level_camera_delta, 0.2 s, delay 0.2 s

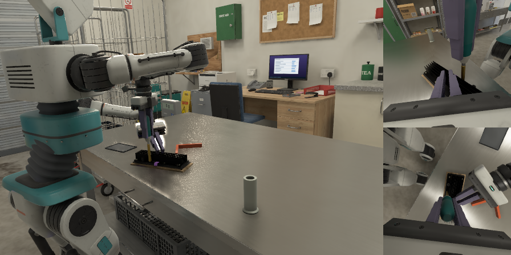R -205 324 1209, 0 100 0, 44 0 90, 30. L -162 404 1225, 35 45 -82, -92 0 -39, 12. Base. Camera 472, -1 25 97, 100 6 0

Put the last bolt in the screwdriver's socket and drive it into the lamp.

R518462488500500500470 L499505501501500501500
